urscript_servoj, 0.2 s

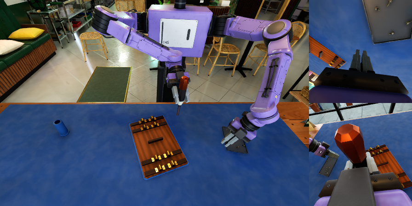R joints 106 20 62 121 3 83 -94, 516 28 230, 84 23 -49, 26 -97 0, 35. L joints 104 35 34 73 -16 -48 -23, 597 250 64, 9 -38 -92, 59 77 -26, 9. Torso joints 761. Base. Camera 989 -58 634, -74 -5 -68, -9 100 2
servoj([1.8546, 0.3472, 1.0856, 2.1044, 0.0484, 1.4508, -1.6411]) # right
rq_move(160) # right
servoj([1.8207, 0.6151, 0.5981, 1.2693, -0.2854, -0.8431, -0.3969]) # left
rq_move(231) # left
set_torso([0.761])
set_base([0.000, 0.000, 0.0000])

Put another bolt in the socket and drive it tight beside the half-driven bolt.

servoj([1.8559, 0.3474, 1.0861, 2.1065, 0.0487, 1.4528, -1.6415]) # right
rq_move(184) # right
servoj([1.8349, 0.6275, 0.5933, 1.2668, -0.4037, -0.8956, -0.6182]) # left
rq_move(229) # left
